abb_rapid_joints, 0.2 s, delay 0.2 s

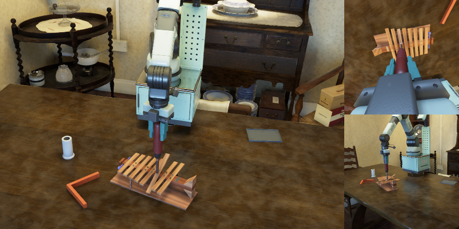R joints -20 31 -11 107 9 42 18, 457 58 235, 1 0 -100, -25 -97 0, 32. Camera 1684 339 1072, -84 -16 -51, -21 98 4
MoveAbsJ [-19.5,31.4,-11.1,107.1,8.5,42.1,18.0], vmax, fine, tool0;
g_MoveTo 32.2;

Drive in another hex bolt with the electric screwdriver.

MoveAbsJ [-19.8,31.0,-11.2,107.5,8.4,42.1,18.2], vmax, fine, tool0;
g_MoveTo 0.0;
